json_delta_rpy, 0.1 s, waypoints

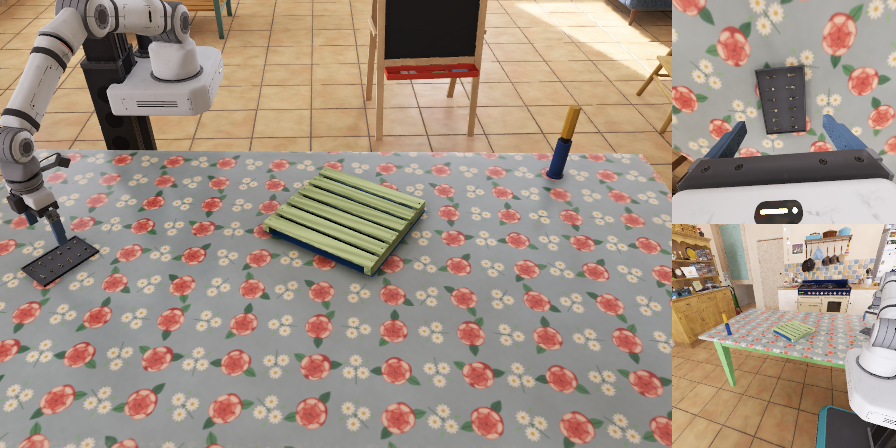R -87 -702 863, -1 0 -100, 81 -58 -1, 110. Base. Camera 587 -1650 1672, -1 77 -64, 100 1 0

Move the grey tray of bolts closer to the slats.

{"arm": {"position": {"x": 1.8, "y": -1.9, "z": -5.9}, "rotation": {"roll": -0.1, "pitch": 0.0, "yaw": -0.1}}, "base": {"forward": -0.1, "left": 0.0, "turn_left": 0.0}}
